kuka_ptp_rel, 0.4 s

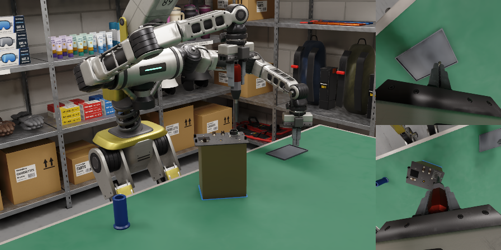R joints 115 -6 -87 59 -68 102 -107, 438 82 1122, 0 0 -100, 9 100 0, 33. L joints 51 77 -67 87 -96 74 144, 396 476 803, 0 -3 -100, 71 71 -2, 2. Torso joints 386. Base. Camera 1395 -954 1420, -72 62 -30, 66 75 -4

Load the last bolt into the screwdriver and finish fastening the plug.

R: PTP_REL {A1 1.90, A2 0.04, A3 0.44, A4 11.61, A5 3.71, A6 -3.76, A7 11.28}
R: GRIP(22.9)
L: PTP_REL {A1 -0.71, A2 2.22, A3 2.27, A4 4.46, A5 9.92, A6 0.00, A7 -29.01}
L: GRIP(0.2)
SET_torso({t1 -0.9})
